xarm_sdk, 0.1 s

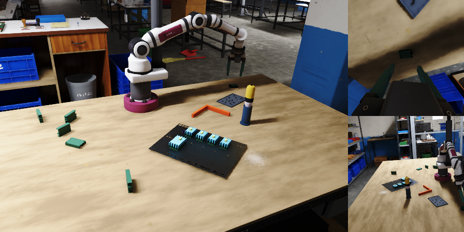R -51 582 79, -22 13 -97, -50 -87 -1, 63. Camera 1222 -380 621, -80 37 -47, 41 91 2
arm.set_servo_cartesian([-50.7, 581.8, 79.4, -179.7, 14.8, -29.8])
arm.set_gripper_position(669)

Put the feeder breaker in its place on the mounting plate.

arm.set_servo_cartesian([-42.0, 579.5, 53.4, -179.7, 14.8, -22.8])
